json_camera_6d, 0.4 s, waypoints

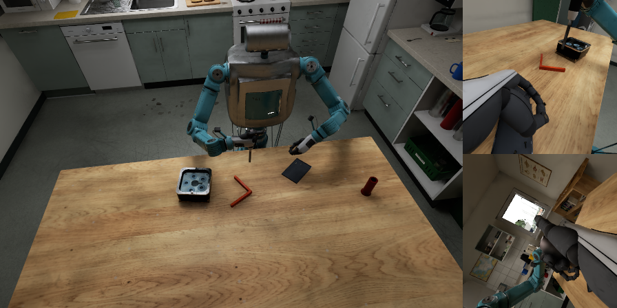R 122 -122 1189, 64 -73 25, 75 53 -38, 0, tips 67 95 79, 21 31 70, 5 32 60. L 305 -26 1375, -52 16 84, 47 -76 44, 0, tips 18 -41 106, 19 -53 108, 7 -45 63. Base. Camera 1902, -3 -67 -75
{"right": {"position": [0.122, -0.122, 1.189], "rotation": [-0.143, -0.432, -0.890, 0.755, 0.535, -0.381], "gripper": 0.000, "thumb": [0.067, 0.095, 0.079], "index": [0.021, 0.031, 0.070], "middle": [0.005, 0.032, 0.060]}, "left": {"position": [0.305, -0.026, 1.375], "rotation": [-0.712, -0.624, -0.322, 0.470, -0.764, 0.441], "gripper": 0.000, "thumb": [0.018, -0.041, 0.106], "index": [0.019, -0.053, 0.108], "middle": [0.007, -0.045, 0.063]}, "base": [0.000, 0.000, 0.000]}

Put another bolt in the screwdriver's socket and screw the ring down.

{"right": {"position": [0.122, -0.122, 1.189], "rotation": [-0.140, -0.436, -0.889, 0.754, 0.535, -0.381], "gripper": 0.000, "thumb": [0.064, 0.096, 0.080], "index": [0.022, 0.032, 0.064], "middle": [0.006, 0.035, 0.057]}, "left": {"position": [0.250, -0.041, 1.339], "rotation": [-0.401, -0.661, -0.634, 0.518, -0.734, 0.438], "gripper": 0.000, "thumb": [0.020, -0.057, 0.095], "index": [0.022, -0.037, 0.096], "middle": [0.007, -0.045, 0.063]}, "base": [0.000, 0.000, 0.000]}
